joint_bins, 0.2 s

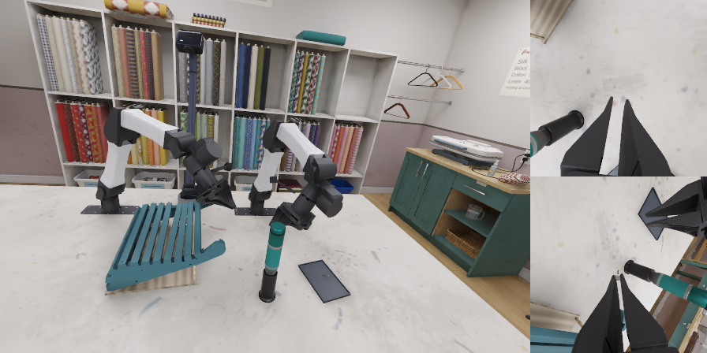R joints 56 24 77 37 88 82, 314 175 174, 34 58 -74, 29 69 67, 6. L joints -20 17 92 81 63 15, 344 309 126, 2 -47 -88, -59 70 -39, 14. Camera 990 135 556, -91 18 -37, 15 98 11

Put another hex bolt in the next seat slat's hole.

128 123 128 150 124 117 0 128 129 128 127 133 112 51
